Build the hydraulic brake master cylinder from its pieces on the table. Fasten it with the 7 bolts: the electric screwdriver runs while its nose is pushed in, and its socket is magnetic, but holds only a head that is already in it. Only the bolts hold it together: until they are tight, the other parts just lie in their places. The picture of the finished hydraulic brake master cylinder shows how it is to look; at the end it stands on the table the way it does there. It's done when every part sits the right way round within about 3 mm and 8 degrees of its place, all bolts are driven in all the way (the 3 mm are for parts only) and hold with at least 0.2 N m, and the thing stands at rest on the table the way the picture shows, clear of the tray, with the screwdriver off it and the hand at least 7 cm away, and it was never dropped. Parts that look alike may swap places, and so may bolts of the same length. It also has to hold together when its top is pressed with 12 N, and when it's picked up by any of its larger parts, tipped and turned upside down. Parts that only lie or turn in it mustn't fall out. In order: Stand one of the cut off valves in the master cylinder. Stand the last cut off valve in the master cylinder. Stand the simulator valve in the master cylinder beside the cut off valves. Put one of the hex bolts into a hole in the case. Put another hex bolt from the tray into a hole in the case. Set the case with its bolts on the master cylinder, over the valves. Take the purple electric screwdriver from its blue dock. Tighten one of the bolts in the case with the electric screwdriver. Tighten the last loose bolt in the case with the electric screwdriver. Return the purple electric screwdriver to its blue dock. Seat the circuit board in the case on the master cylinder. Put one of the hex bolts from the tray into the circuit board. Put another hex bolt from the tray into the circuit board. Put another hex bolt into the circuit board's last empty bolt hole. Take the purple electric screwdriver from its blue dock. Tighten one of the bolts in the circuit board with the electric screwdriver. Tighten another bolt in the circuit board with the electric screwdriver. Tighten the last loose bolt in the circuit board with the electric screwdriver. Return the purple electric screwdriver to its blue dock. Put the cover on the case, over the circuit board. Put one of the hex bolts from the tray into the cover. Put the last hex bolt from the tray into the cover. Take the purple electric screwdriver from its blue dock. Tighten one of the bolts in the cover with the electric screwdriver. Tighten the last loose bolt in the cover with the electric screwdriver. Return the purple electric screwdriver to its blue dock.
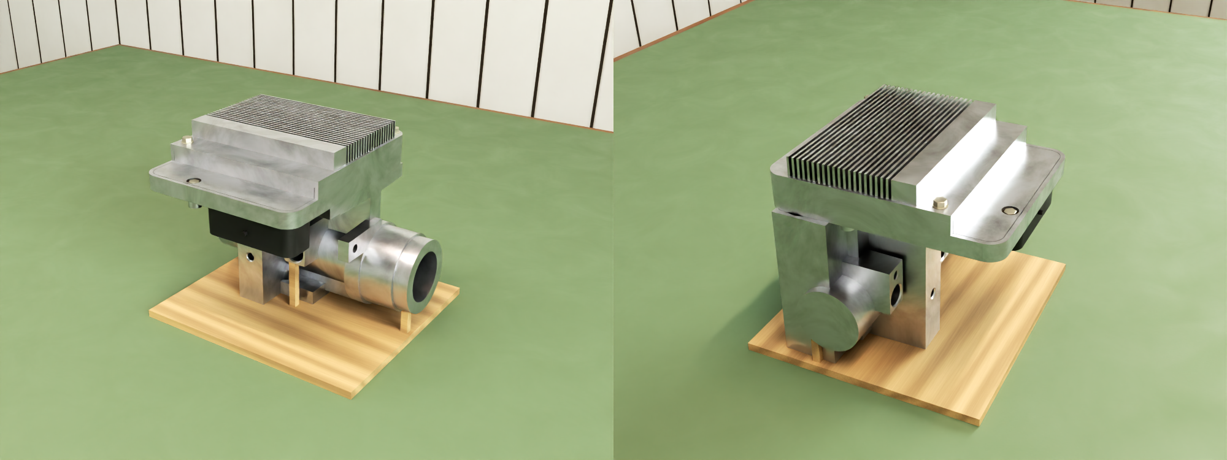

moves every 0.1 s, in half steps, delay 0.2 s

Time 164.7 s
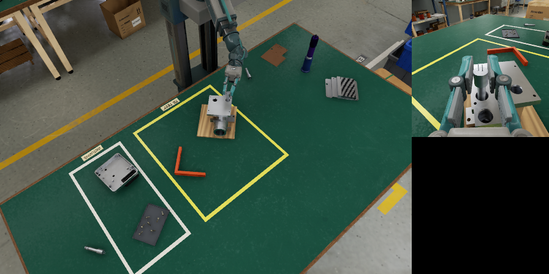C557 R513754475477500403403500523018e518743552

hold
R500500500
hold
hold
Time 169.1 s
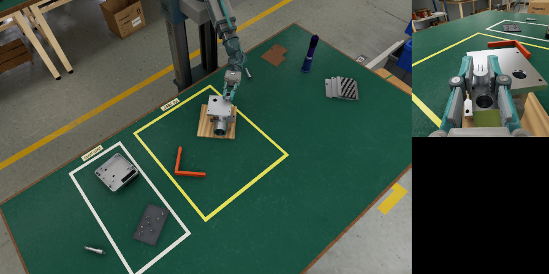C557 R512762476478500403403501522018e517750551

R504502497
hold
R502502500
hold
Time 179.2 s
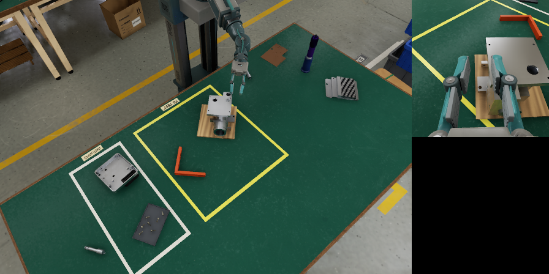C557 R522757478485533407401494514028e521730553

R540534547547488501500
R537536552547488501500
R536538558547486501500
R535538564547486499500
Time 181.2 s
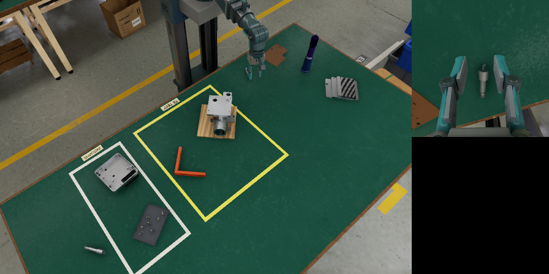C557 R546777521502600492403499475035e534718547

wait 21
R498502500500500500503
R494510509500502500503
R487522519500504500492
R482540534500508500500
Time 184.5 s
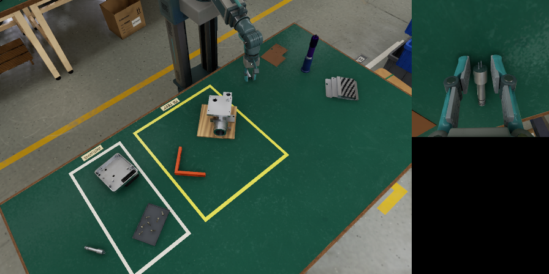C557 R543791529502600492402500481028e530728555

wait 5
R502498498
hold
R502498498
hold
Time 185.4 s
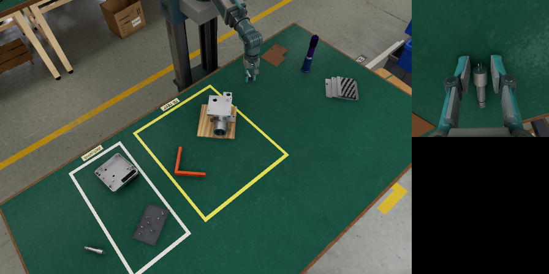C557 R543791529502600492402500481028e530729555

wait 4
R500500500500500498472
hold
hold
hold
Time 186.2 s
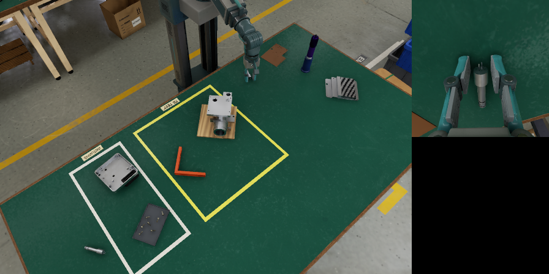C557 R543791529502600492402501481028e530729554

hold
hold
hold
hold
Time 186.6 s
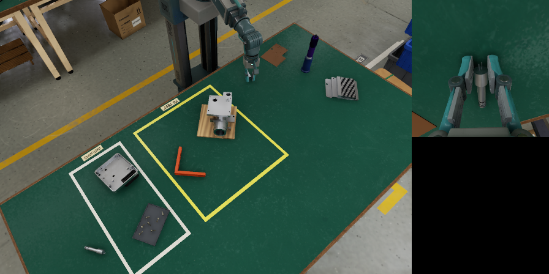C557 R543791529503600492402501481018e530729554

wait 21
R500498500
R500488500
R498474498
R497448494498502502500
R495428487496504503500
R495434487496504503500
hold
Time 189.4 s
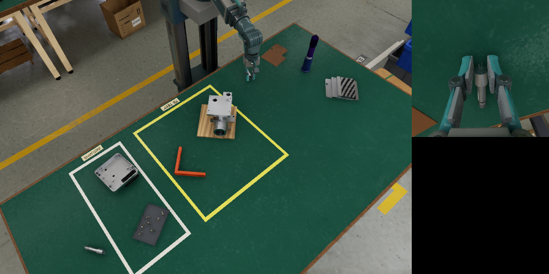C557 R543789529503600492402501481018e530726554

hold
hold
R500498500
hold
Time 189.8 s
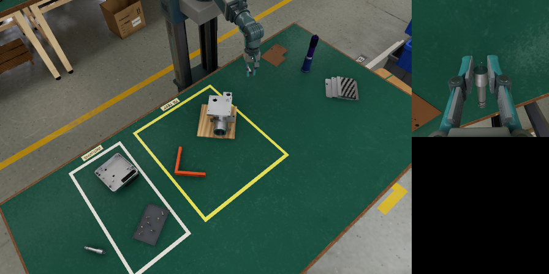C557 R542779527501600490401500483018e530720554

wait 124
R498498492496502501500
R498494480492504502500
R492486457482508503500
R486476429473512507500
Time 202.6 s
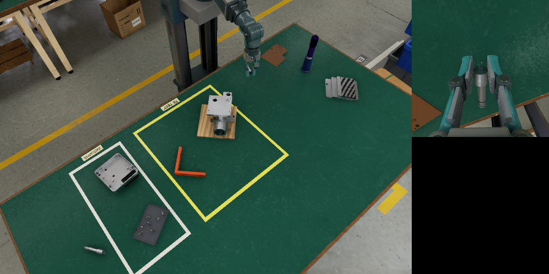C557 R542779526501599489401499483018e530719554

R479466412465516509500
R476460407459518510500
R471456412457520510500
R468450419455520511500
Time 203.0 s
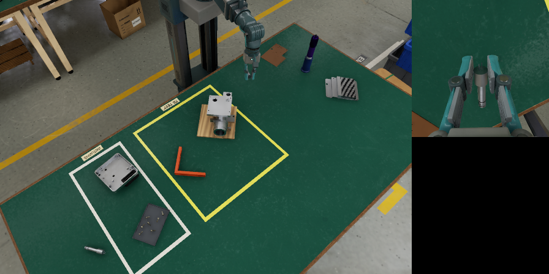C557 R540775516496597475401494490018e530718552

R464446421455520511500
R461444424455520511500
R458442429457518510500
R455442435457518510500
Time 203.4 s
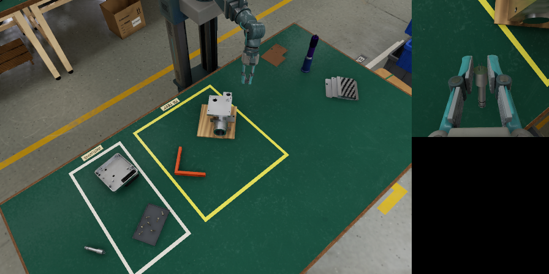C557 R535768504488589456401488502018e530716550

R454438440457520510500
R454434442455520511500
R455432446455520511500
R454432450455520511500
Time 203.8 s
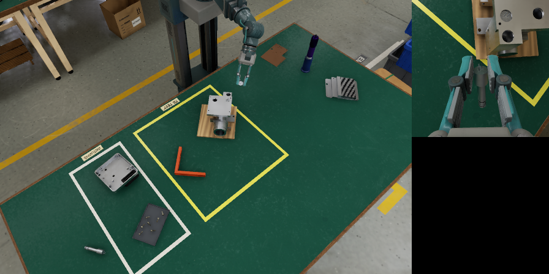C557 R527758492476574437403484518019e529714550

R453436456455520511500
R452442463455520511500
R451450467457520510500
R446458472457520510500
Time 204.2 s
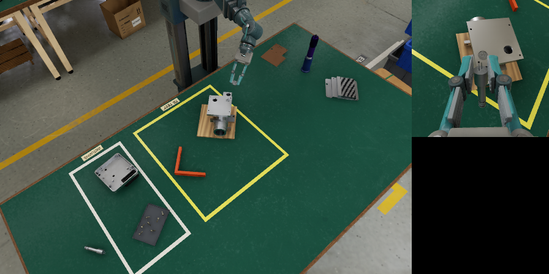C557 R519747484465555424407485532019e529714549

R444466474457520510500
R444476476457518510500
R449484477457518510500
R453492479457520510500
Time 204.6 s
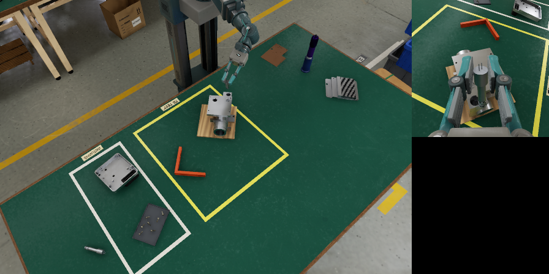C557 R512741480455536419411488544019e527717548

R455502480457520510500
R456510482457520510500
R465520487465514509500
R478526494479510506500
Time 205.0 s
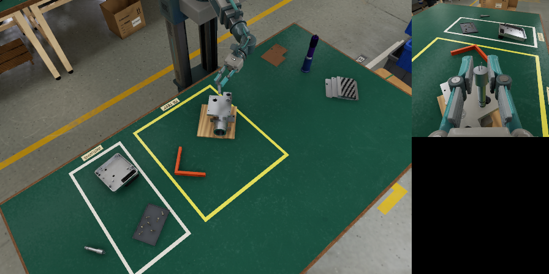C557 R503740477443511419418496557019e525726545

R489524498
R496516501496502501500
hold
hold
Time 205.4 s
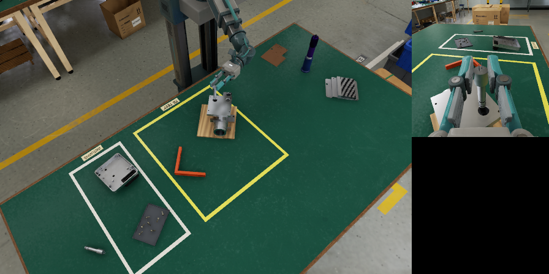C557 R499744476438499421421500562019e525736542

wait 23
R500504502
R501512504502500500500
R501524504
R498536502
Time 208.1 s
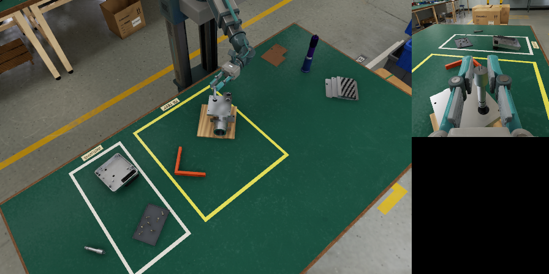C557 R499744476439499421421501561019e525737542

R498538500
R500532500
R500522500
R500512500500500498500
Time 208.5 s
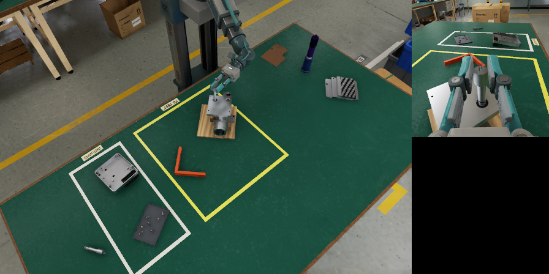C557 R499749476439499421421500561019e525741542

R500504500
hold
hold
hold
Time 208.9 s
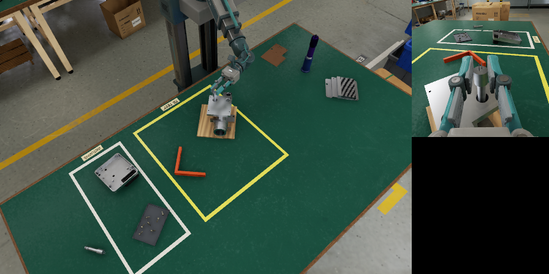C557 R499752476439500421421501561019e525743542

hold
R500500500
R500502500
hold
R502502500
R502502502
R502504502
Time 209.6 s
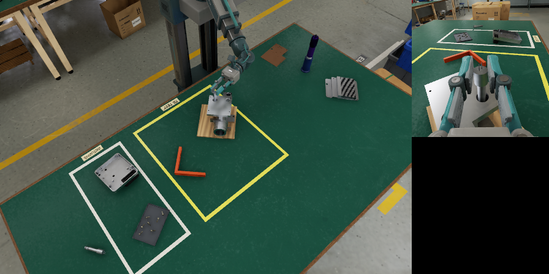C557 R499752476439500421421501561019e525743542

R500504502
hold
R498502500
R500504500
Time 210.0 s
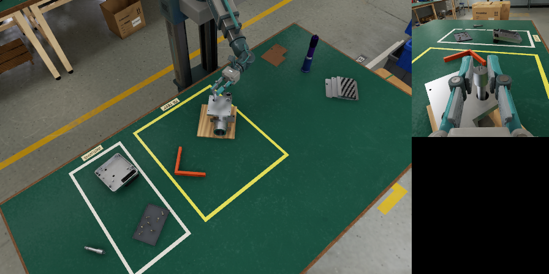C557 R499753476439500421421501561019e525744542

hold
R500506500
R500500500
hold
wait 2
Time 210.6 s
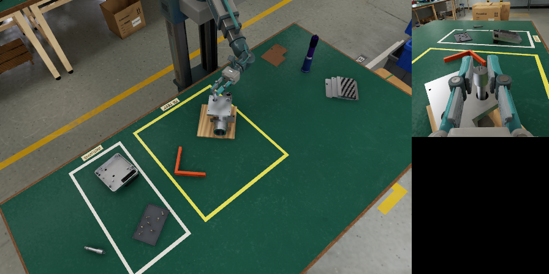C557 R499753476439499421421501561019e525744542

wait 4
R500498500
R498498500
R498500500
R500502500
R500504500
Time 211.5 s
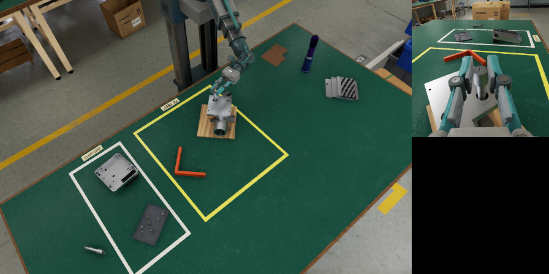C557 R499753476439500421421501561019e525744542

R502506500
R500506500
R500506500
R500504500
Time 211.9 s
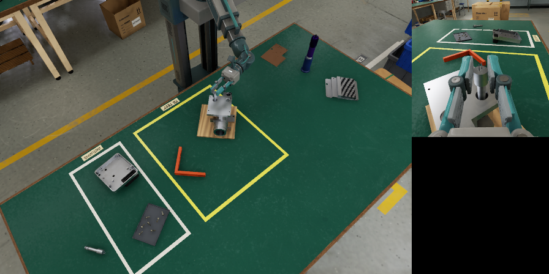C557 R499753476439499421421501561019e525744542

hold
hold
hold
hold
hold
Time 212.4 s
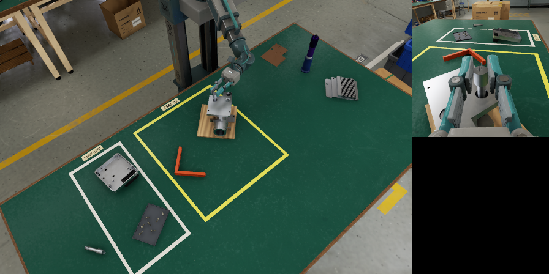C557 R499754476439500421421501561019e525745542

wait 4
R500502500
R500506500
R500508500
R500508500
R500508500
R500510500
R502512500
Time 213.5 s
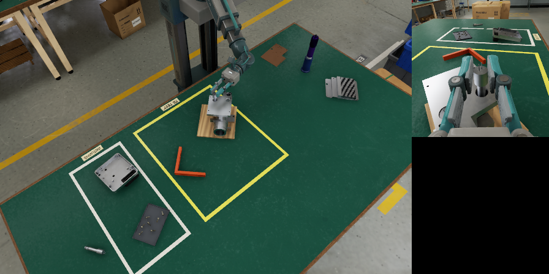C557 R499755476439500421421501561019e525746542

R502514500
R502514502
R502514502
R502514500
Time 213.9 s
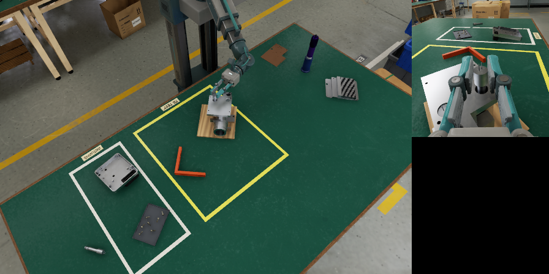C557 R499757476439500421421501561019e525747542

R502514498
R502516498
R502516498
R500518500
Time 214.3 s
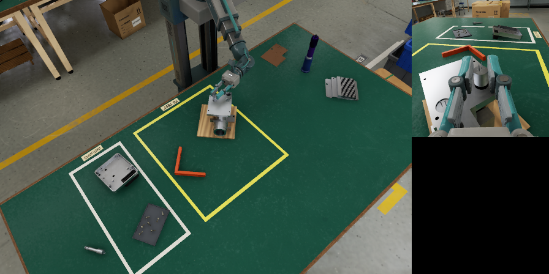C557 R499759476439499421421501561019e525749542

R500518498
R502496500500500500500
R502488500
hold
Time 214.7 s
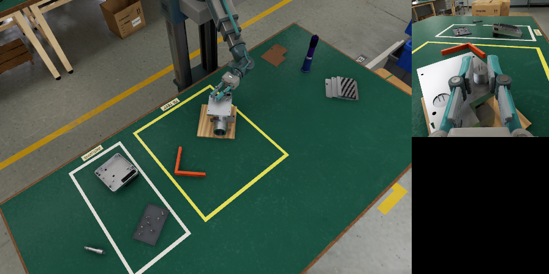C557 R499762476438499421421501562019e525752541

hold
hold
hold
hold
hold
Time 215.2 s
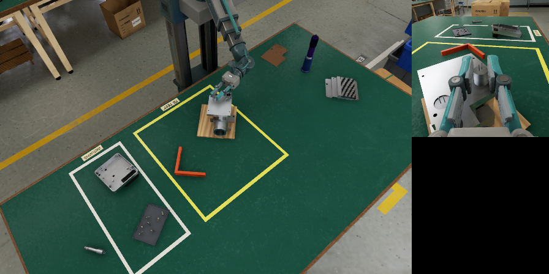C557 R499761476438500421421501562019e525750541

R500500502
R498502502
hold
R496504501
hold
R498504498
R499502496
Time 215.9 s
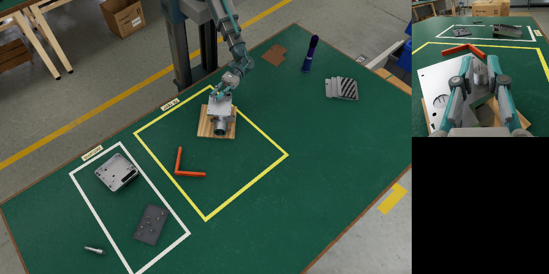C557 R499761476439499421421501561019e525751542

R501502496
R503502495
R504502497
hold
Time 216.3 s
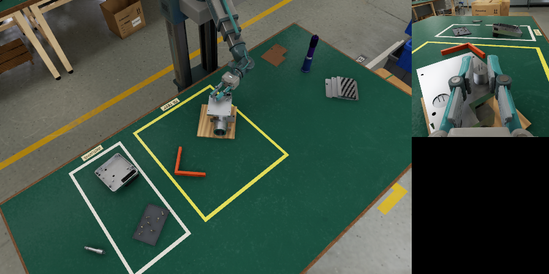C557 R499761476438500421421501562019e525751541

R504502499
R504500501
R503502504
R501502504
hold
R500502500
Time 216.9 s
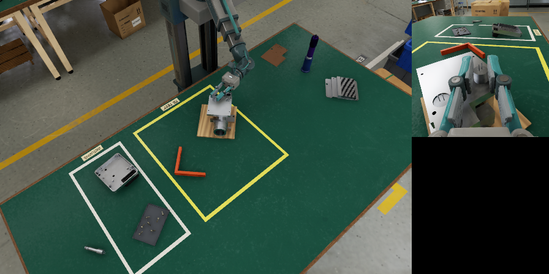C557 R499762476438499421421501562019e525751541

hold
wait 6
R500502500
R500504500
R500506500
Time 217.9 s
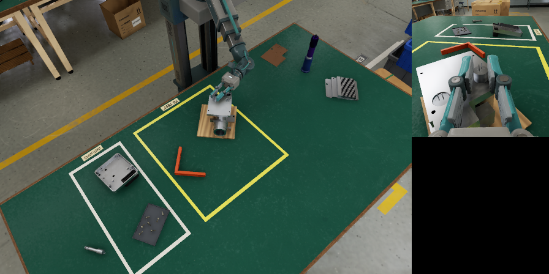C557 R499762476438499421421501562019e525752541

hold
R500506500
R500506500
R500506500
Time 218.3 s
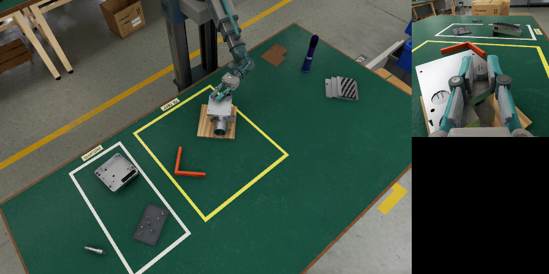C557 R499763476438499421421501562019e525752541

R500506500
hold
hold
hold
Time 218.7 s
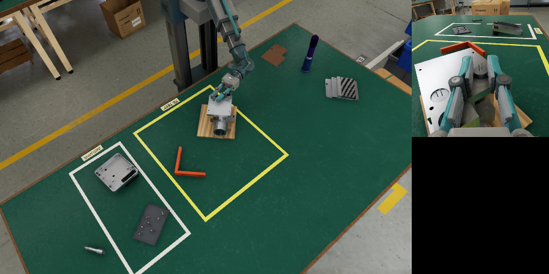C557 R499764476438499421421501562019e525753541

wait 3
R500500500500500500515
R500500500500500500509
hold
hold
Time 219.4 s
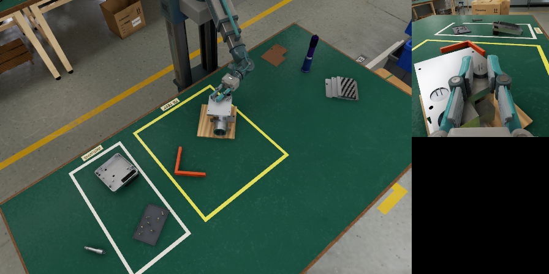C557 R499764476438499421421501562022e525753541

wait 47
R500496500
R500486500
R500472500
R502454500
R502438500
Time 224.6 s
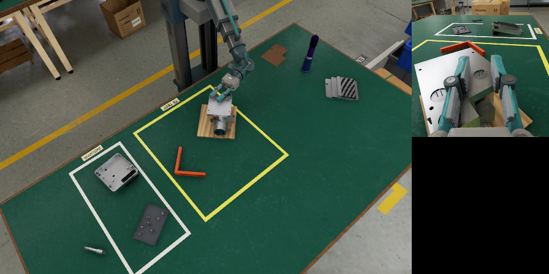C557 R499764476438499421421501562028e525753541

R504422497
R502420498
R500432498
R500452500
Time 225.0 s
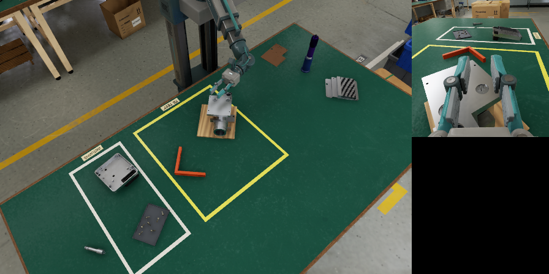C557 R499755476438500421421501562028e525745542

R500472500
hold
R500496500
hold
